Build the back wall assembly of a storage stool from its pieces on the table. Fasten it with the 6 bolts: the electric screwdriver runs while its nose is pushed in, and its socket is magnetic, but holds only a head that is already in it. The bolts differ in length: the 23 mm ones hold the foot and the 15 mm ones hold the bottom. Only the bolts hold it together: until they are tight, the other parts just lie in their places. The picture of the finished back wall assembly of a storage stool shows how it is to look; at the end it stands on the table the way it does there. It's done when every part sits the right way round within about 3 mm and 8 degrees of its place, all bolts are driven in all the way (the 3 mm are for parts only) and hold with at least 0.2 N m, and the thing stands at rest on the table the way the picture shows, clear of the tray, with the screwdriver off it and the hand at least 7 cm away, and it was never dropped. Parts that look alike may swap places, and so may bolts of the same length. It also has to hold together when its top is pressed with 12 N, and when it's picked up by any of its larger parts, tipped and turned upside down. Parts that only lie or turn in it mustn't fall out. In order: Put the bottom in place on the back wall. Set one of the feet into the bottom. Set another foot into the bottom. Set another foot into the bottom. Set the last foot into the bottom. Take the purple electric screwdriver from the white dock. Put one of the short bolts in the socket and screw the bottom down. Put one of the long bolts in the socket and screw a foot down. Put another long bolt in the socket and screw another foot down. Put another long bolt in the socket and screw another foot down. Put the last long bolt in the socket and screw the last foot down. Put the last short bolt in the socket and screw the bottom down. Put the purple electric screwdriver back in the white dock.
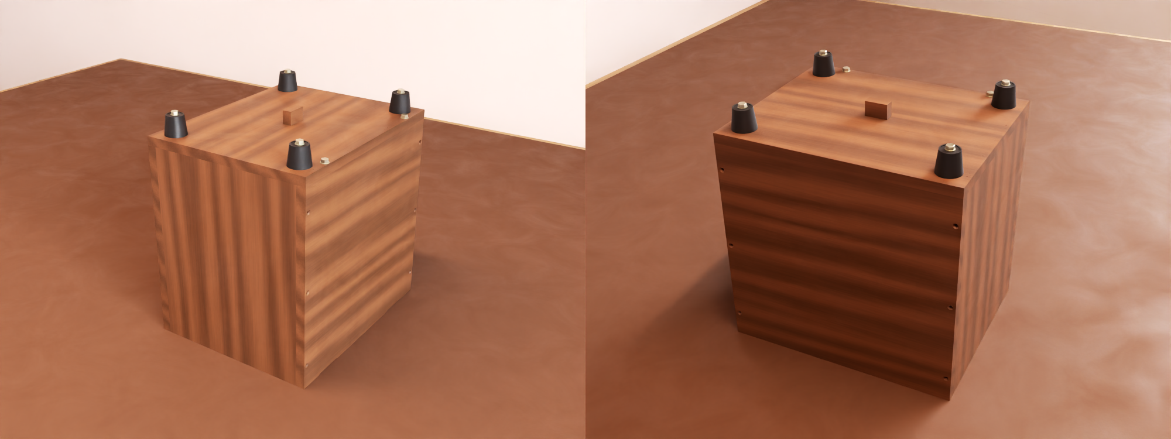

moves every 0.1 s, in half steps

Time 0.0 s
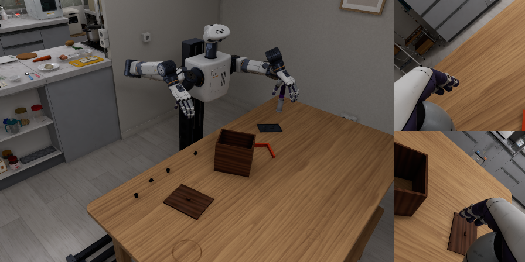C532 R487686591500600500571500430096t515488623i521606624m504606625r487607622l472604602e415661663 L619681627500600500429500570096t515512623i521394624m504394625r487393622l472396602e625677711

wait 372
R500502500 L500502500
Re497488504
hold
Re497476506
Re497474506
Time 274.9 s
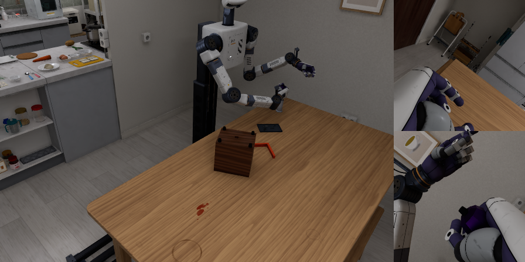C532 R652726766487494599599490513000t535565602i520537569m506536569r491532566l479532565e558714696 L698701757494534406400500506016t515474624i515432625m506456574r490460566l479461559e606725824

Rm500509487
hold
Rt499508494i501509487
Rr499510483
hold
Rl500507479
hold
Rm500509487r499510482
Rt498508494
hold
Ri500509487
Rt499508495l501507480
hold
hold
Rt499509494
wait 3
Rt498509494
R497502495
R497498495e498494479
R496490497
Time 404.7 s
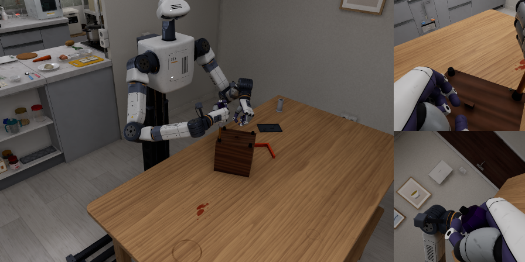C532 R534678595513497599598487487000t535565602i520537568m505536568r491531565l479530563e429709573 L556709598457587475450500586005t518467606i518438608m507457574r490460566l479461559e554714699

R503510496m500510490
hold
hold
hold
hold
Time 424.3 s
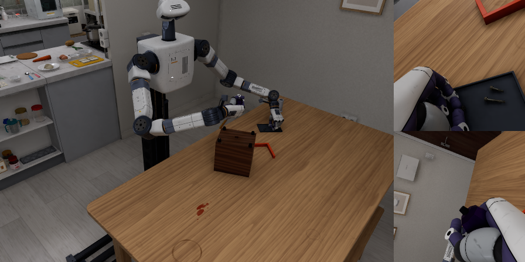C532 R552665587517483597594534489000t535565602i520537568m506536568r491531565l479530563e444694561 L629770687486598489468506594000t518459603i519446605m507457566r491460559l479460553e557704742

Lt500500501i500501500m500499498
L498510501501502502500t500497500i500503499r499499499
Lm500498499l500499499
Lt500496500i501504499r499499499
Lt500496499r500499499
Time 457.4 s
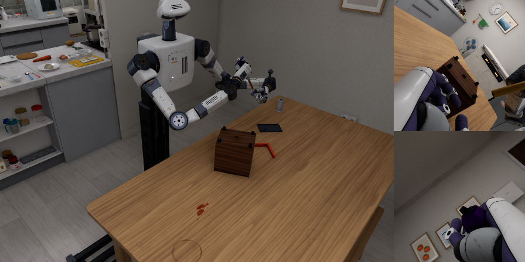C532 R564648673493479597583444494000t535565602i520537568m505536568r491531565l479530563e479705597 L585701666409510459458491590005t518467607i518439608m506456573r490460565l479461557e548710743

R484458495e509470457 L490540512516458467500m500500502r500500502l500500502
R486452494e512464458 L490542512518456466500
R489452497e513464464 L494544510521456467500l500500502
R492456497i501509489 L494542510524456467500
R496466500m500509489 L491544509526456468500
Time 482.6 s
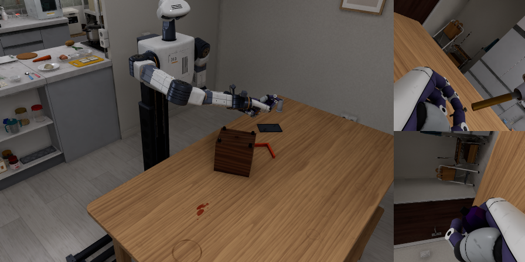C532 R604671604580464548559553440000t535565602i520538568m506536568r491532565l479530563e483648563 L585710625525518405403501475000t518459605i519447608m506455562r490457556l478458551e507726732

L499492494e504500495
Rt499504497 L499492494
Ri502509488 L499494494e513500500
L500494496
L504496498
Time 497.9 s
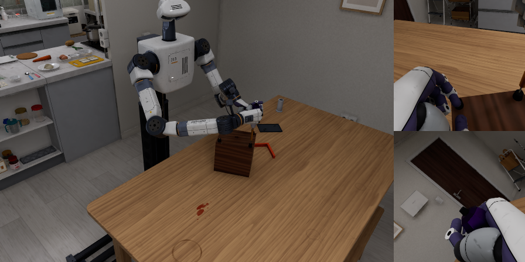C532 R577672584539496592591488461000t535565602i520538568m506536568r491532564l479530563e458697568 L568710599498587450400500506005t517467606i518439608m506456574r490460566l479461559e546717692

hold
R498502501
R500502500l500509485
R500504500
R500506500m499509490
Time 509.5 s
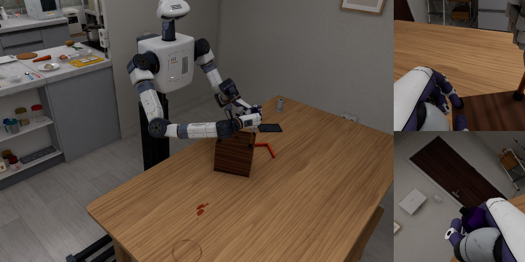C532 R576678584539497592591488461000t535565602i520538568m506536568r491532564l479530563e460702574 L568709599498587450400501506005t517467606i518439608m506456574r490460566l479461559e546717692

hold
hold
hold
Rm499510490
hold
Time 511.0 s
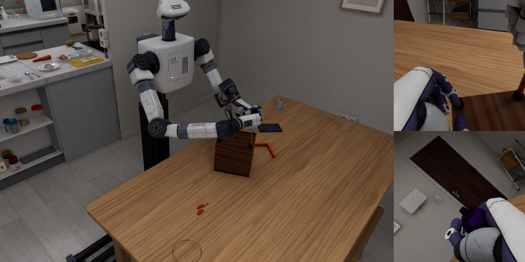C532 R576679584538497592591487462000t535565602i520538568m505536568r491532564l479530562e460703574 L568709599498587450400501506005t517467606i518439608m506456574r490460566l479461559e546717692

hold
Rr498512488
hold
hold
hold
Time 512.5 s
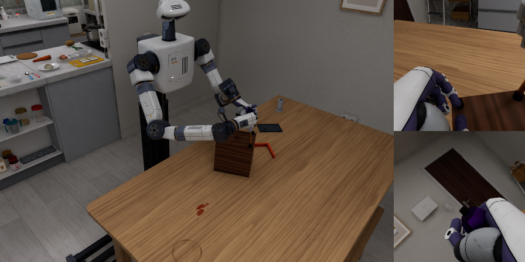C532 R570678585538492592588473461000t535565602i520538568m505536568r491532564l479530562e457708579 L568709599498587450400500506005t517467606i518439608m506456574r490460566l479461559e546717692

R470506502501500479500
R470508502499500480500
R469508501501500479500
R469508501501500481500
R470510500501500481500
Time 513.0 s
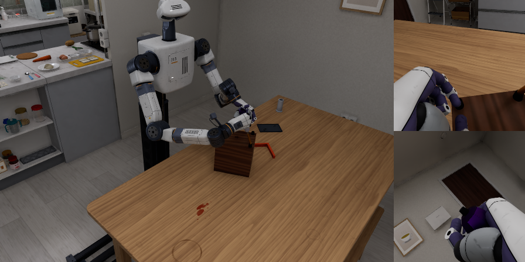C532 R563678585536486592582458461000t535565602i520537568m505536568r491532564l479530562e455713586 L568709599498587450400500506005t517467606i518439608m506456574r490460566l479461559e546717692

R473510500500500482500
R478512500501500484500r498512488
R482510500500500487500
R486508498502500490500
R490504498501500493500
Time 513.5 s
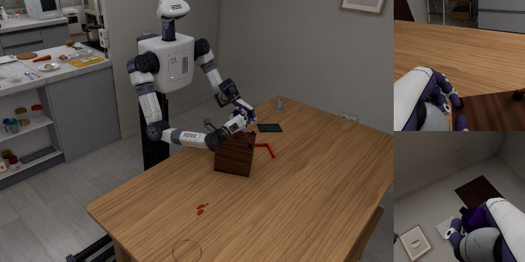C532 R557680585534482592575447461000t535565602i520537568m505536568r491532564l479530562e455716591 L568709599498587450400501506005t517467606i518439608m506456574r490460566l479461559e546717692

R495498498t498503498
R499492498l499509485
R502486499e497496490
R500474500
R500458500
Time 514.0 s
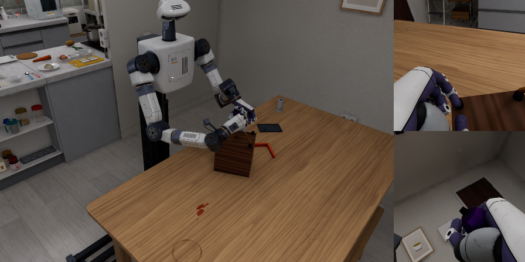C532 R557678585534480592575446461000t535565602i520538568m505536568r491532564l479530562e454716590 L568710599498587450400500506005t517467606i518439608m506456574r490460566l479461559e546717692

R500444500
R499434503r499512487
R499444503
hold
R498490501
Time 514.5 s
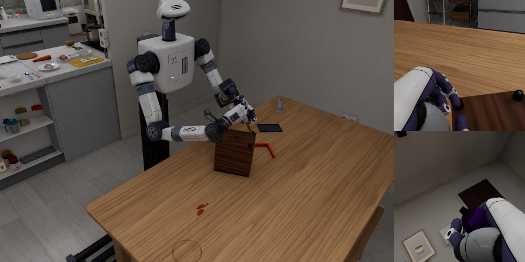C532 R557665585534481592575446461000t535565602i520538568m505536568r491532564l479530562e455714587 L568709599498587450400500506005t517467606i518439608m506456574r490460566l479461559e546717692

hold
hold
R500500500
Rt499504498
hold
Rr498512488l500509484
hold
hold
hold
hold
hold
hold
hold
Rr499512488
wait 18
Ri501509489m501509489
hold
hold
hold
Rm500510490
Rl499509485
hold
hold
hold
Rm499510490
hold
hold
hold
hold
Rl500509484
Rr498512489
hold
hold
hold
hold
Rm500510490
Rr499512488
hold
Rt498503498
hold
hold
Ri502509489
hold
Rm501509490
Rt499502499
Rt499501500
hold
Rt499501499
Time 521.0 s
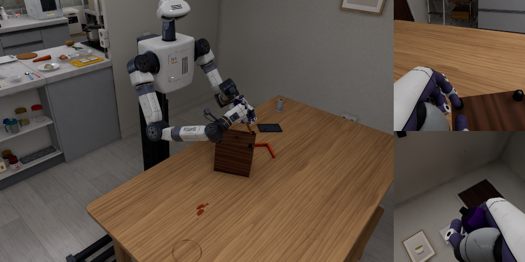C532 R557665585534480592575446461000t535565602i520538568m505536568r491532564l479530562e455714587 L568710599498587450400500506005t517467606i518439608m506456574r490460566l479461559e546717692

Ri501509489
Rm500510490
hold
hold
Rt499502499m499509490
hold
hold
Rt499503499
hold
Rt498503499
hold
Rt498503498
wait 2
Rt498504498 B500505500
B500516500
B500530500
B500543500
Rt499504497m500509489r498512487 B500554500
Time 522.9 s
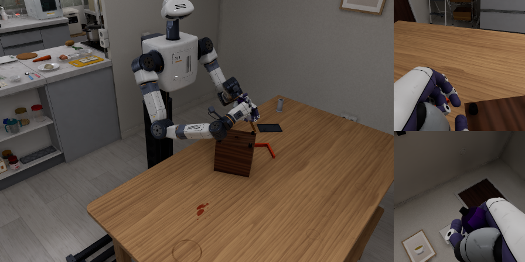C532 R564665592534480592574446461000t534565602i520538568m505536568r491532564l479530562e463714595 L575710607498587450400501506005t517467606i518439608m506456574r490460566l479461559e554717700

B500560500
B500561501
B500559501
B500552500
B500544500
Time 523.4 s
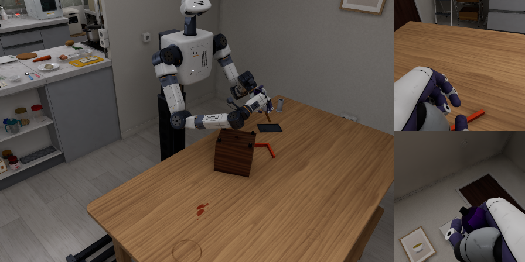C532 R587665617534481592575446461000t535565602i520537568m505536568r491532564l479530562e484714618 L598710631497586450400500506005t517467606i518439608m506456574r490460566l479461559e575717723

Rt498504497 B500533500
Rm501510490 B500518500
Rr499512488
hold
Rm500510490
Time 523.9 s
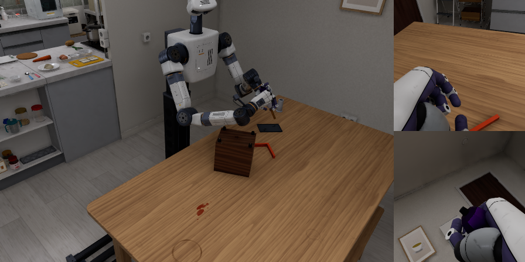C532 R593665623533480592575446461000t534565601i520538568m506536568r491532564l479530562e491714625 L604710637498587450400500506005t517467606i518439608m506456574r490460566l479461559e582717730

Rt498504498
hold
hold
Rl499509485
hold
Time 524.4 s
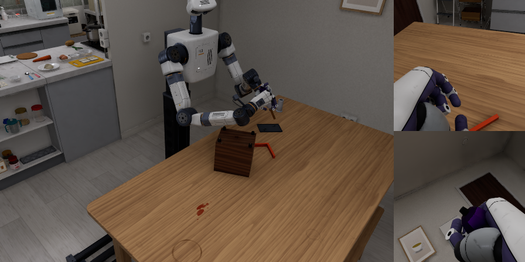C532 R593665623534481592575446461000t534565602i520538568m506536568r491532564l479530562e491714624 L604710637498587450400500505005t517467606i518439608m506456574r490460566l479461559e582717730

hold
Rm499510490
hold
hold
hold
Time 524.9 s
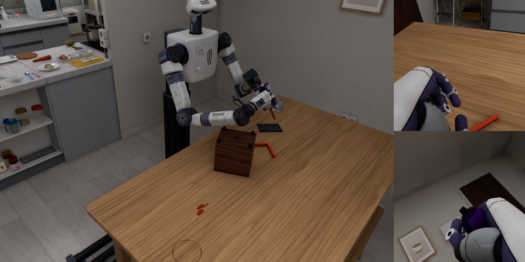C532 R593665623534480592575446461000t534565602i520538568m505536568r491532564l479530562e491714624 L604710637498587450400500505005t517467606i518439608m506456574r490460566l479461559e582717730

Rl500509484
hold
hold
Rm500510490
Rt499504498
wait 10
Rt498505497
hold
hold
Rm501510490
hold
hold
hold
Rm500510490 L501500502500504500500
L503500505500508500500
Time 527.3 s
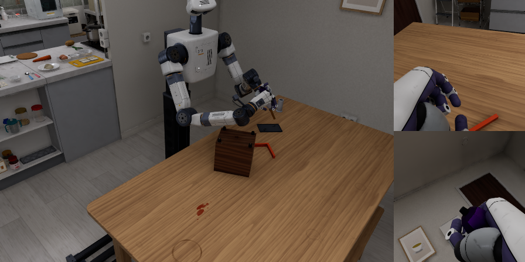C532 R592665623534480592575446461000t534565602i520538568m506536568r491532564l479530562e491714624 L604710637497587450400501507005t517467606i518439608m506456574r490460566l479461559e582717730

Rt498505496r498512489 L508502511502518499500
L511504517502528499500
Rm499510490 L515508524504542498500
Rt498504497 L518510529504552498500
L519508533503556496500
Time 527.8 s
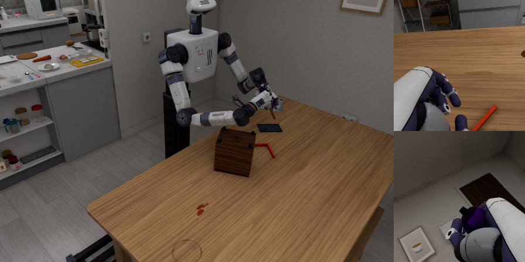C532 R592665623534480592575446461000t534566601i520538568m505536568r491532564l479530562e491714624 L606712642483588456407501538005t517467606i518439608m506456574r490460566l479461559e588715741

L520506535503558496500
Rr499512488 L519506533503560496500
Rt498504498 L519508533503562496500e549454567
L519508533502562495500
L519508533502560495500
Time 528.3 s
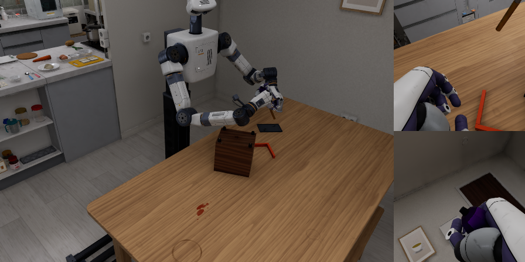C532 R592665623534480592575446461000t534566601i520538568m505536568r491532564l479530562e491714624 L610713650469590470435503576005t517467606i518439608m506456574r490460566l479461559e599706758

L520508530500560496500
Rm500510490 L520510530500560496500
Ri502509489 L519510533500560496500
L518510534500560496500
Rt499503499 L518508534498560496500
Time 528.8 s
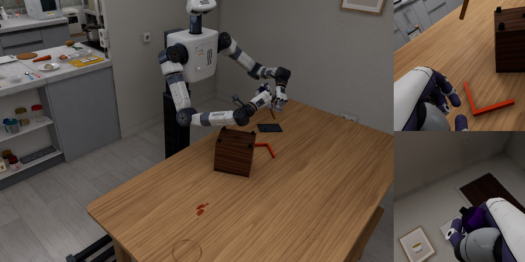C532 R592665623534480592575446461000t534565602i520538568m505536568r491532564l479530562e491714625 L615716659461592491486504599005t517467606i518439608m506456574r490460566l479461559e606698763

Rt500501500 L517508532497560495500
L517508532497562495500
Rt499501499 L517508532497562495500
Rt499501499 L517508532497562495500
Ri501509489 L518508534497560495500
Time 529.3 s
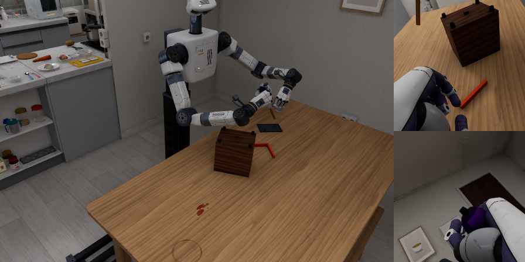C532 R592665623534480592575446461000t535564603i520537568m505536568r491532564l479530562e491714625 L619718667464593506532506594005t518467606i518439608m506456574r490460566l479461559e611693756

L516508535498560496500
Rt499502499 L514510531496560497500
L512514528496562497500
Rt499503499m501510490 L511516526496562497500e517474464
Rt498503498 L510522524496562497500e523464470
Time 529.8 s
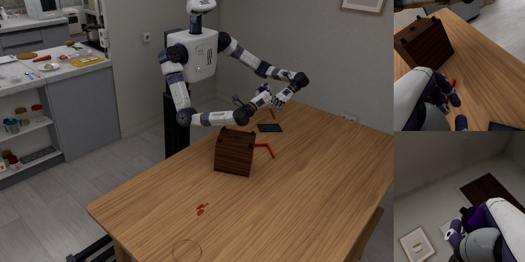C532 R592665623534480592575446461000t535564603i520538568m506536568r491532564l479530562e491714625 L623722676475595521579508561005t518467606i518439608m506456574r490460566l479461559e614689747

L511526526495560498500e524458472
L510528524495560498500e518462470
L508530520493560499500e516464469
Rt498503498m500509490 L507532519494560501500e514466466
L507532519496560500500e512468467
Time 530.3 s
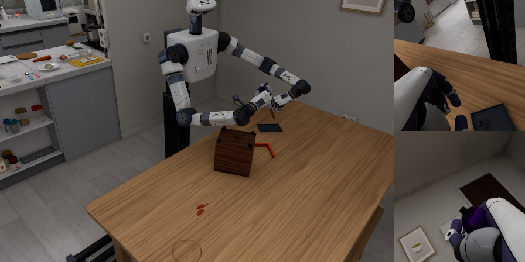C532 R592665623534480592575446461000t535565602i520538568m506536568r491532564l479530562e491714625 L626728681486596525598509519005t518467606i518439608m506456574r490460566l479461559e619680740

L508530520496560500500e510470468
Rm499510490 L509532522494562501500e508472471
Rr498512487 L509532522495560503500e507472474
L509534522495560503500e507474474
Rt499504499 L509534522497560504500e506474477
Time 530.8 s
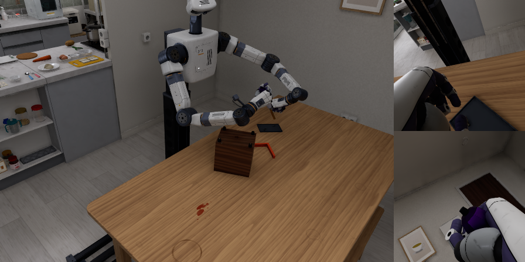C532 R592665623534480592575446461000t534565602i520537568m505536568r491532564l479530562e491714625 L628737686498597525594511467005t518467606i518439608m506456574r490460566l479461559e621673733

L508532523497560504500e506472481
L508532523497558504500e505472484
L507532521496556505500e502476487
Rt499504497r499512488 L506536520497550504500
L506540515497542504500
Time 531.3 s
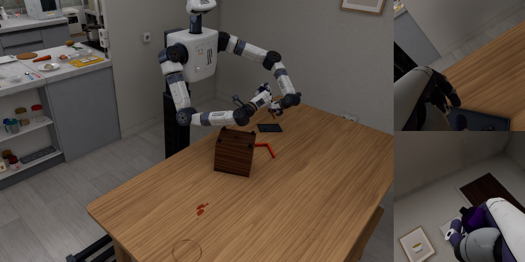C532 R592665623534480592575446461000t535565603i520538568m505536568r491532564l479530562e491713625 L631745692506597522567512426005t518467606i518439608m506456574r490460566l479461559e622667729

L503544510499530503500
Rt498504497 L502540504498520501500
Rl500509485 L501532502500510500500
Rm500509489 L501522502
Rt498504497 L498512501
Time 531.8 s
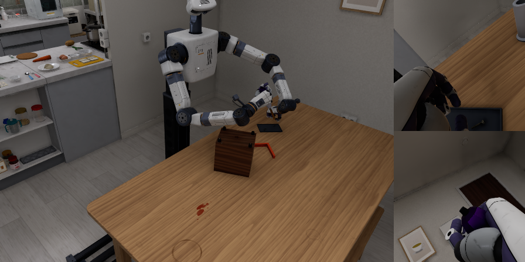C532 R592665623534480592575446461000t534565602i520538568m505536568r491532564l479530562e491713625 L632754693508598520554513417005t518467606i518439608m506456574r490460566l479461559e620671727

hold
hold
L500500500
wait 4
Rm501510490
hold
hold
Rm500510490
hold
Rl499509485
Rt499504498
hold
L501504502
Rm499510490 L501512502
L504524503
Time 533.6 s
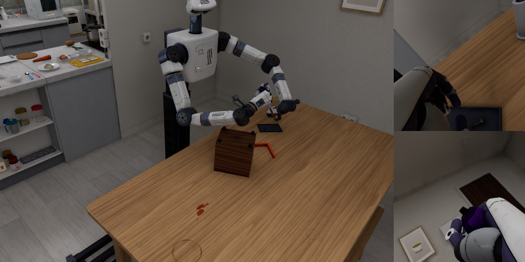C532 R592665623534480592575446461000t535565602i520538568m506536568r491532564l479530562e491713625 L632756693508598520554513417005t518467606i518439608m506456574r490460566l479461559e620672727

L505536504
L507544505
Rl500509484 L505546506
L505540504
L504530503
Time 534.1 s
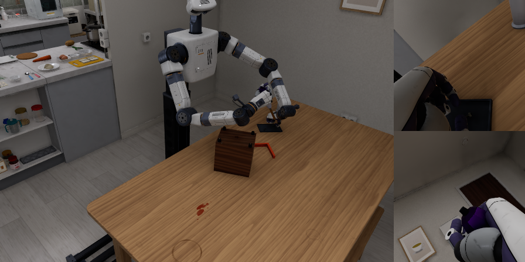C532 R592665623534480592575446461000t535565602i520538568m505536568r491532564l479530562e491713625 L633766694508598520554513417005t518467606i518439608m506456574r490460566l479461559e616678723

L501522502
Rt498505497 L500514500
Rm500510490
hold
hold
hold
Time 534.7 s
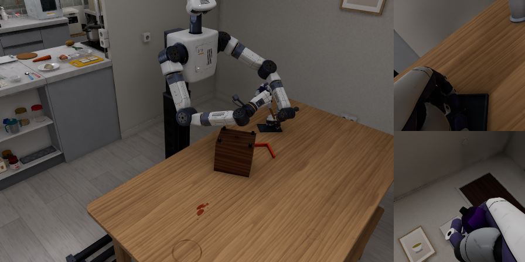C532 R592665623534480592575446461000t534565602i520538568m505536568r491532564l479530562e491713625 L633769694508598520554513417004t518467606i518439608m506456574r490460566l479461559e615680722

Lt500501500
hold
L500504500t500501501
L500506500t500501501
L498508501
L499508503t500500501i500502500
L499508503i500502499
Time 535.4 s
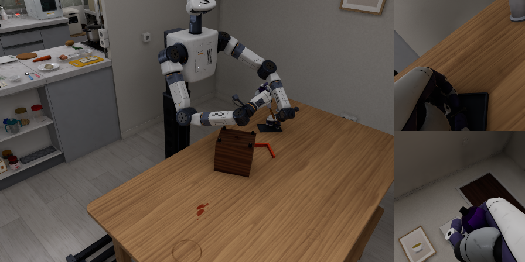C532 R592665623534480592575446461000t534565602i520538568m505536568r491532564l479530562e491713625 L633769694509598520554512417003t518466605i518439608m506456574r490460566l479461559e615680722

Lt500497499i501504498m500500498r500500498l500500498
L499508503t500494498i501506497m500500497r500500497
Lt500494498i501506497m500500497r500500497l501500497
L499506503t500496500i500504499m500500497r500500497
Lt499503503i499498503m500500503r500500503l500500502
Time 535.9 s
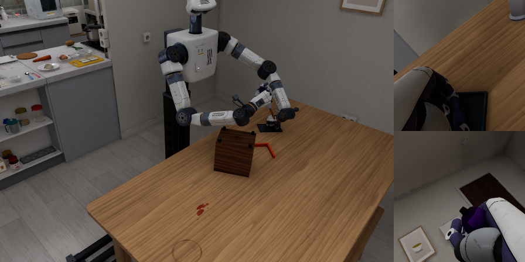C532 R592665623534480592575446461000t534565602i520538568m505536568r491532564l479530562e491713625 L633770694509598520554512417000t518461603i519446605m506456571r490460563l479461557e614680722

Rm501510490 L499508503t499503502i499499502r500500503
Ri501509488 Lt499499501i500502500m500500501r500500501l500500501
Lt500498500i501505498m500500497r500500497l500500497
Lt500499501i501503499l501500497
Lt500497500i501504498m500500497r500500497
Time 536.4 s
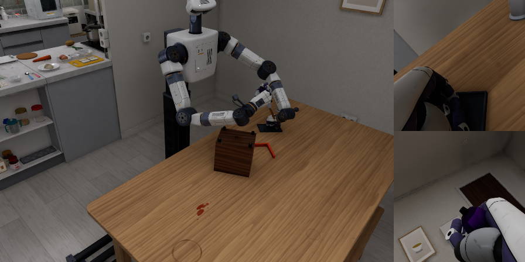C532 R592665623534480592575446461000t534565602i520538568m506536568r491532564l479530562e491713625 L633770694509598520554512417000t519460603i519446606m507457571r490460562l479461556e614680721

Rm500510490 Lt500496500i501505498m500500497r500500497l500499498
Lm500500497l500500498
Rr498512489 L498508505t500495499m500500497r500500497l500500498
Rm499510490 Li500505498m500500497l500499498
Lm500500497r500499498l500499498
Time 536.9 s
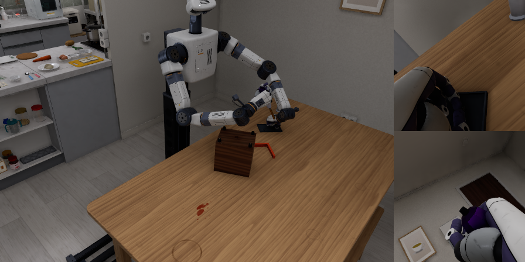C532 R592665623534480592575446461000t534565602i520538568m506536568r491532564l479530562e491713625 L633770694509598520554512417000t519460604i520447606m507457566r491460559l479460553e614680721

hold
Lm500499498r499499499l500499499
Rt498505496r499512488 L499506503t500496499r499499499l500499499
L497502504i501504498m500499499
L499498503t500497500i501503499r500499499
L499494503r500499499
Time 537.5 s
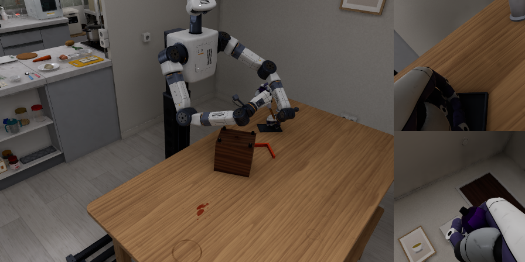C532 R592665623534480592575446461000t534566601i520538568m505536568r491532564l479530562e491713625 L633769694508598520554512417000t518460604i519447607m507455563r490458557l478458551e615680722

L501488502t500496499i500503499r500498499
Rt498504498 L498482501
L498478501i500504498
Rt499504498 L498474501
L501474502t501496498
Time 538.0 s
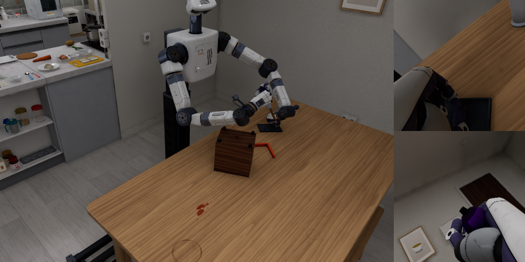C532 R592665623534480592575446461000t534565602i520538568m505536568r491532564l479530562e491713625 L633765694508598520554513417000t518460605i519447607m507455563r490457556l478458551e616678724

Rm500509489 L503474501
L500482500i501503499
L500490500
Ri502509489
hold
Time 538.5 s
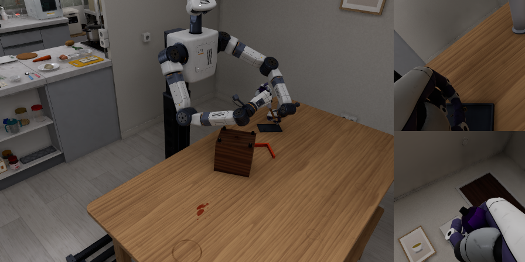C532 R592665623534480592575446461000t534565602i520538568m505536568r491532564l479530562e491713625 L633761694508598520554513417000t518459605i520447608m507455563r490457556l478458551e618676726

hold
Rt499502499
Rt500501500m501510490
hold
Rt499501499 Lt501496497
hold
Rm500510490
hold
Rt498502499
Rt498503499m499510490
Rt498503498 Li500503499
Rt499502499
